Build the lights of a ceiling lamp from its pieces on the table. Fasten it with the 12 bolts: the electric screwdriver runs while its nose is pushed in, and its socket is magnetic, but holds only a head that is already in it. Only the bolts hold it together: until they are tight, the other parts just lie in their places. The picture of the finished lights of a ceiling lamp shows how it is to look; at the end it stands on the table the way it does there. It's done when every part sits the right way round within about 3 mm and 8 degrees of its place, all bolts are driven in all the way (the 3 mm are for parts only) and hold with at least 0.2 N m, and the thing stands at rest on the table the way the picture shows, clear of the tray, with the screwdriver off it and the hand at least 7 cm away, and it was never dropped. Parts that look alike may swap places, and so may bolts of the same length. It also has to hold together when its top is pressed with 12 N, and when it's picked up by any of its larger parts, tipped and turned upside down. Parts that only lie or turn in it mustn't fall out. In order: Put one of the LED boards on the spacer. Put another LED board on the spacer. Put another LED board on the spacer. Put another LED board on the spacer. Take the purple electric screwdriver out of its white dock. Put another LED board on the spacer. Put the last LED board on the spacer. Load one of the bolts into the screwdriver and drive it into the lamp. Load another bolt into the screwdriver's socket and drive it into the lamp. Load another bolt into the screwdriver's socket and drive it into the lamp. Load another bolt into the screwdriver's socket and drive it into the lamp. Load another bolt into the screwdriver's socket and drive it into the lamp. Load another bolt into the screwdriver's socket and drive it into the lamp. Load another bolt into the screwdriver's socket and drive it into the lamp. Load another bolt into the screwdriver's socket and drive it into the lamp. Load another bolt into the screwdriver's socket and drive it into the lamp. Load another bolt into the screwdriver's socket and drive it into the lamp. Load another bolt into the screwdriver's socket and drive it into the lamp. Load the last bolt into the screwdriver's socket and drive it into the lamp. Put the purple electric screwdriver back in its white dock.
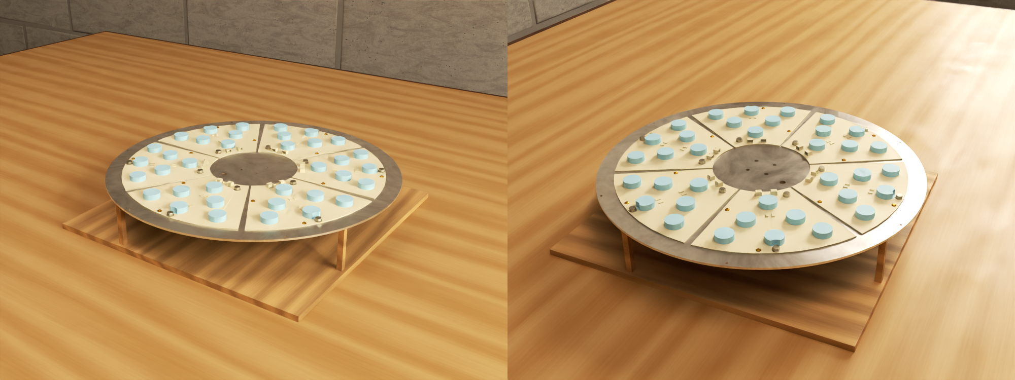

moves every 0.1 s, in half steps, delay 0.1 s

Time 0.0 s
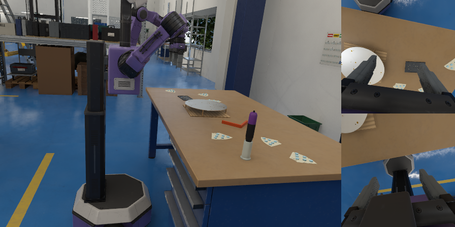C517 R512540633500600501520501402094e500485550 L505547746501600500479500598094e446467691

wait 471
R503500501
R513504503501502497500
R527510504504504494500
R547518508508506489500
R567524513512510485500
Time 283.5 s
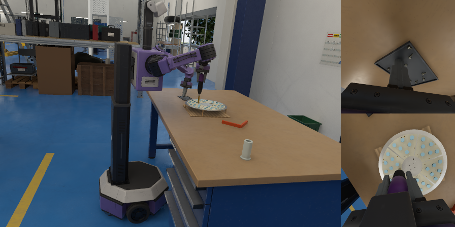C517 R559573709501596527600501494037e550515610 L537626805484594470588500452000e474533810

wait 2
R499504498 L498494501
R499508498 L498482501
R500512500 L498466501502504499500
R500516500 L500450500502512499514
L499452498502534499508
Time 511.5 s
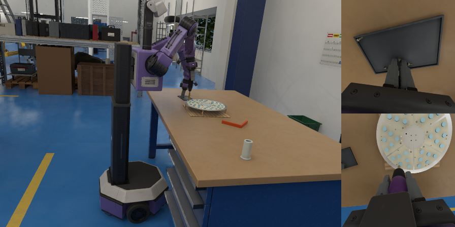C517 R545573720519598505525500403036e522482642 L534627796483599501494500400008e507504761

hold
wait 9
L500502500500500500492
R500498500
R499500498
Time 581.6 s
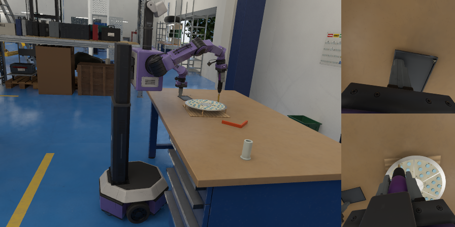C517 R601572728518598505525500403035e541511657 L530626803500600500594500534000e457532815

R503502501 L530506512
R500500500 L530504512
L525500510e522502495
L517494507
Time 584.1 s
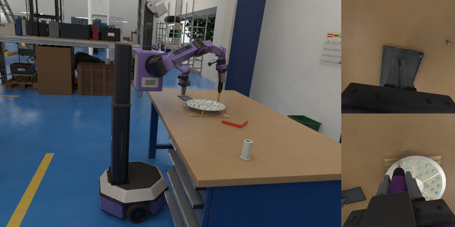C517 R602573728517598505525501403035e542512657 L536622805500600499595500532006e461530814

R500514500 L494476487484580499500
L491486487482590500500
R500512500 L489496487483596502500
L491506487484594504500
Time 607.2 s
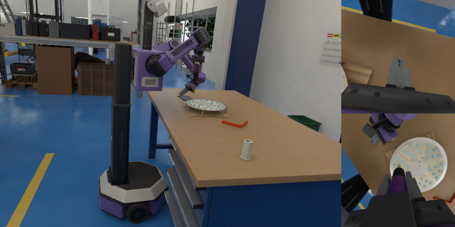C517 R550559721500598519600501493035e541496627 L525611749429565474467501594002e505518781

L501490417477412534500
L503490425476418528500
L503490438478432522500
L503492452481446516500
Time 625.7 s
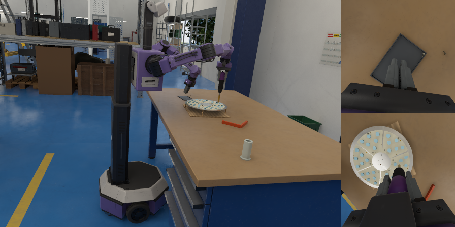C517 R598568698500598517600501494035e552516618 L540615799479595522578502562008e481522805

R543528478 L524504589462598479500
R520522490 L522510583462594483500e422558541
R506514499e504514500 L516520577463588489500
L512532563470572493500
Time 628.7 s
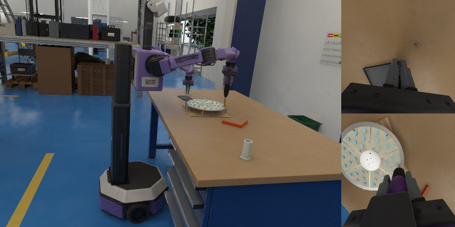C517 R604573696501598518600500494035e553520619 L546623818500600500600500496008e468535813

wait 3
L500500500500500500492
L500504500
R496496502 L502510499
L499516498
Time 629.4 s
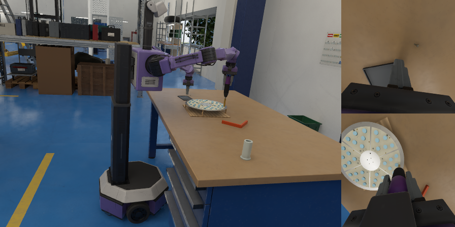C517 R604573696501598518600500494035e553520619 L546623818500600500600500496000e468535813

R496496504 L499516498
L497514499
R498498501 L499510498
L498506492
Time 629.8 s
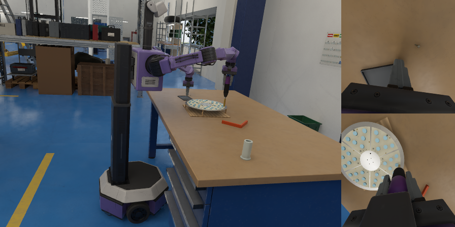C517 R604573696501599517600500494035e553520619 L546626817500600500600500496000e469535812

R501500497 L496504484
L496504475
R501502497501500502500 L497504468
L498504465
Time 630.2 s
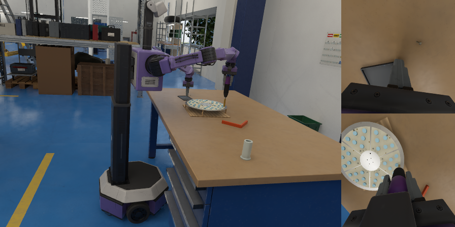C517 R604573696501598518600500494035e553520619 L546626815500600500600500496000e469535812

L497502463
L496504462
L496504462
L498504461
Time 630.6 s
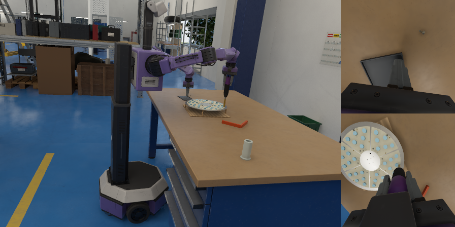C517 R604573696501598518600500494035e553520619 L545626809500600500600500496000e469534812

L498504461
L496504462
L496504462
L495504462
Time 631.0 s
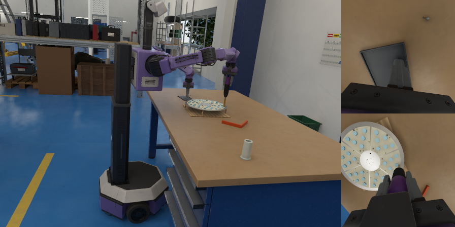C517 R604573696501598518600501494035e553520618 L545626804500600500600500496000e470533812

L496504462e504502498
L498502465
L500500469
L500494478
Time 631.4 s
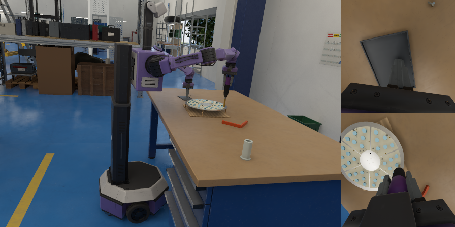C517 R604573696501598518600501494035e553521619 L545626798500600500600500496000e470533812

L500490487
hold
hold
hold
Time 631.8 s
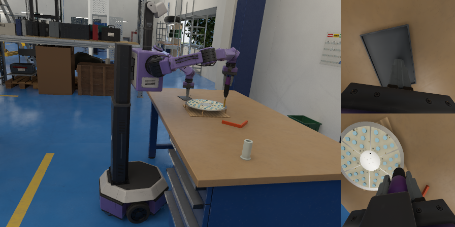C517 R604573696500598518600501494035e553521619 L545624796500600500600500496000e471533812

hold
L500498500
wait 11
L499496498
R498502501 L497484499
R497508499 L499472498497492499514
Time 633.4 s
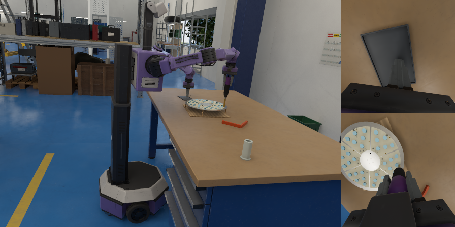C517 R604573696500598518600501494035e553521619 L545624796500600500600500496000e471532812

R499512498 L503464496493474499508
R499512498 L506462495486450498500
R500514500 L511472495481428498500
L513486496478416496500e483502506
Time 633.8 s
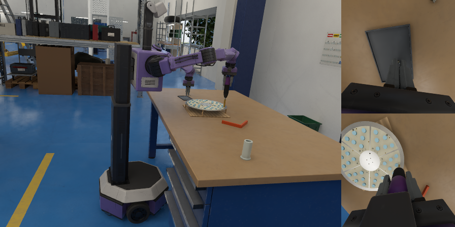C517 R604574696501598518600500494035e553521618 L545620796501600497600499506006e469531812

L513506496479414493500
L514522497480424492500
L509534500487446496500
L507534501492470497500
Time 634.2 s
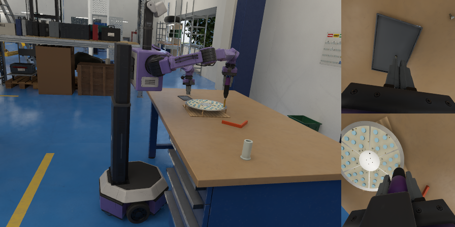C517 R604574696501598518600500494035e553521619 L547619795507599488589500547006e467531813

R502510499 L504524500
L502514499
hold
hold
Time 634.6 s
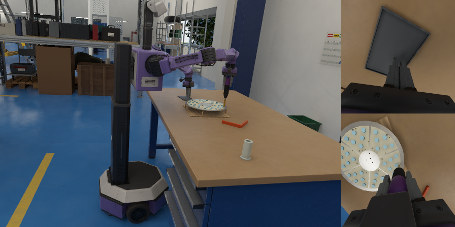C517 R604575696501598518600500494035e553521619 L547623795510598485582501558006e467532813

hold
R500510500
hold
hold
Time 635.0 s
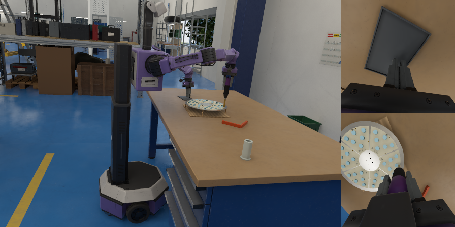C517 R604575696501598518600500494035e553521619 L547624795510598485582500558006e467533813

hold
hold
hold
hold
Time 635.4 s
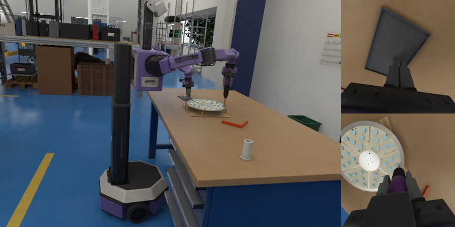C517 R604575696501598518600500494035e553521619 L547623795510598485582500558006e467533813

hold
hold
R500510500
hold
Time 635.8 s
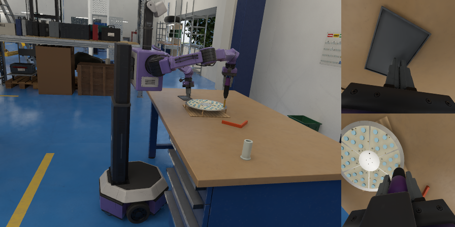C517 R604575696501598518600500494035e553521619 L547623795510598485582500558006e467533813

hold
hold
hold
hold
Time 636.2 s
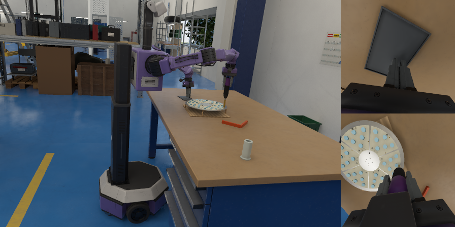C517 R604575696501598518600500494035e553521619 L547623795510598485582500558006e467533813

hold
hold
hold
hold
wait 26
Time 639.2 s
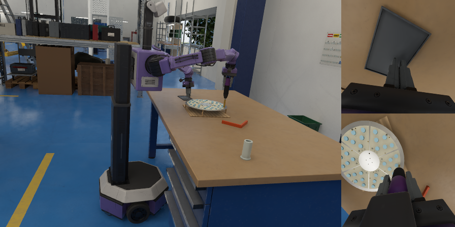C517 R604575696501598518600500494035e553521619 L547623795510598485582500558006e467533813

hold
hold
hold
hold
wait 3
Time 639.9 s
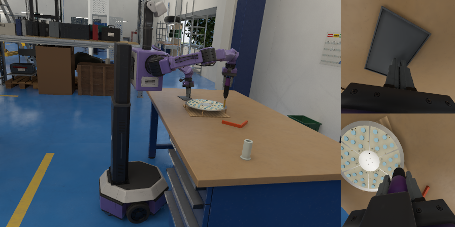C517 R604575696501598518600500494035e553521619 L547623795510598485582500558006e467533813

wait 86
R502478499 L500500496
R504438498 L499500489
R491412504 L498500483
R471404513e487458504 L495498478
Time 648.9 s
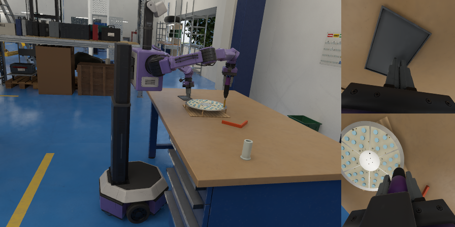C517 R604572696500598518600501494035e552518619 L547624794510598485582501558006e467532813

R437426527 L493498481
R407454542
R387476552
R375488558e484470499
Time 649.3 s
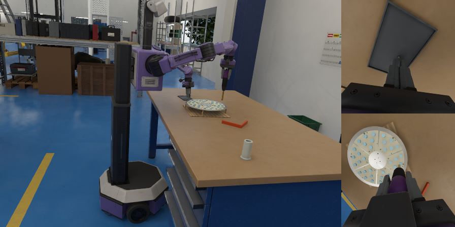C517 R598561699501598518600500494035e551514619 L547623792510598485582500558006e467532813

R370490561
R365492561
R365494561
R367496560e485468528
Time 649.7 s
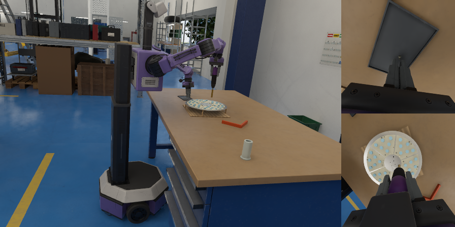C517 R579560708501598518600500494035e548509619 L547623792510598485582500558006e467532813

R374496557 L500500500
R384498554
R403496544
R427498532
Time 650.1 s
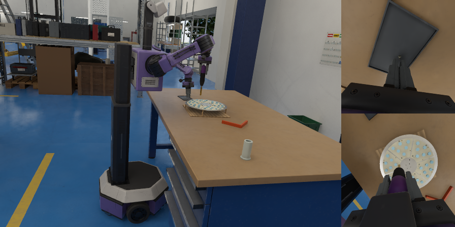C517 R558560717501598518600501494035e545503625 L547623792510598485582500558006e467532813

R452496520
hold
hold
hold
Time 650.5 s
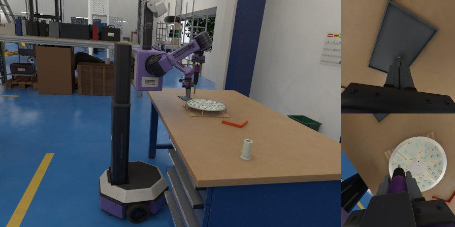C517 R550559721500598517600501494035e544501627 L547624792510598485582500558006e467532813

hold
R500498500500502500500
hold
hold
hold
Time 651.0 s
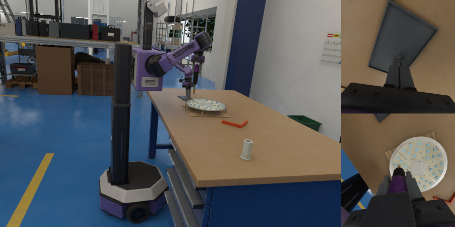C517 R550560721500598518600501493035e544501627 L547624792510598485582500558006e467532813

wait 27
L500500500500498500500
L502502499500492500500
L504504498500486500500
L505506497500476500500
L505510497500474500500
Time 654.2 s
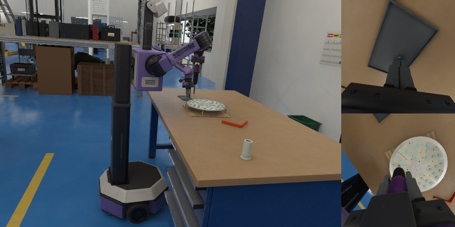C517 R550560721500598518600501493035e544501627 L547624792510598485580501560006e467532813

L505514497
L502514499500488500500
L500514500
hold
